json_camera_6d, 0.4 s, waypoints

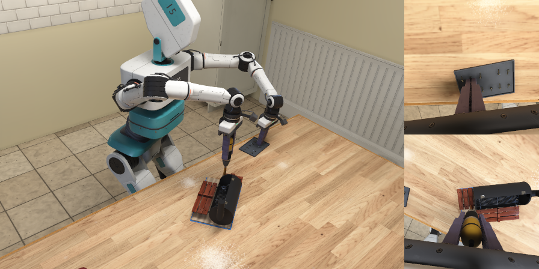R 103 79 1529, -6 84 54, -48 45 -75, 36. L 298 40 1923, -18 75 63, -66 38 -64, 2. Base. Camera 1094, 6 -83 -55
{"right": {"position": [0.103, 0.079, 1.529], "rotation": [0.877, 0.306, -0.370, -0.476, 0.453, -0.754], "gripper": 0.036}, "left": {"position": [0.298, 0.040, 1.923], "rotation": [0.725, 0.538, -0.430, -0.664, 0.381, -0.643], "gripper": 0.002}, "base": [0.000, 0.000, 0.000]}

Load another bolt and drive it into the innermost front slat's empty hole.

{"right": {"position": [0.104, 0.078, 1.529], "rotation": [0.876, 0.308, -0.370, -0.478, 0.458, -0.750], "gripper": 0.026}, "left": {"position": [0.297, 0.037, 1.921], "rotation": [0.725, 0.539, -0.429, -0.664, 0.381, -0.643], "gripper": 0.000}, "base": [0.000, 0.000, 0.000]}
